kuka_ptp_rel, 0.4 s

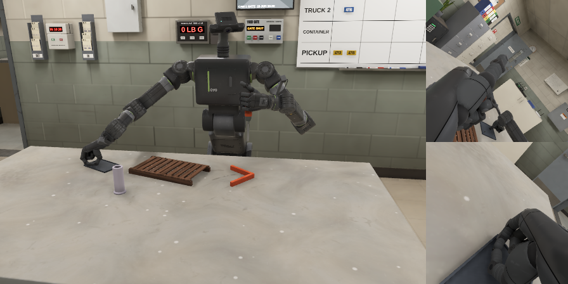R joints 47 42 -37 66 8 -96 96, 531 -542 -1, 0 -16 -99, -1 -99 16, 0, tips 18 39 106, 19 52 108, 7 45 63, -10 43 56, -22 41 51. L joints 32 38 -13 107 117 -48 34, 468 113 331, -27 -96 8, -96 26 -11, 0, tips 68 -94 80, 22 -38 70, 5 -32 59, -11 -31 59, -28 -41 71. Torso joints 248. Base. Camera 1976 270 618, -94 -16 -31, -16 99 -1

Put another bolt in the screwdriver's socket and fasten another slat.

R: PTP_REL {A1 0.25, A2 0.47, A3 0.26, A4 1.06, A5 0.22, A6 -0.99, A7 -0.45}
L: PTP_REL {A1 -0.06, A2 0.02, A3 0.05, A4 0.06, A5 0.02, A6 0.00, A7 -0.01}
